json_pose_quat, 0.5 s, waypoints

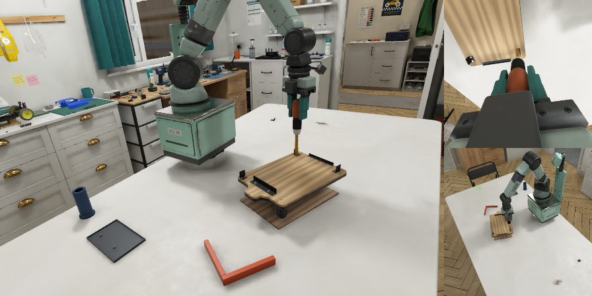R 395 55 236, 0 0 -100, -95 31 0, 34. Camera 717 -763 517, -57 71 -41, 80 59 -8
{"arm": {"position": [0.395, 0.055, 0.236], "rotation": [0.003, -0.586, 0.810, 0.000], "gripper": 0.034}}

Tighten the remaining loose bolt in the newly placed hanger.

{"arm": {"position": [0.395, 0.055, 0.237], "rotation": [0.003, -0.586, 0.810, 0.001], "gripper": 0.024}}
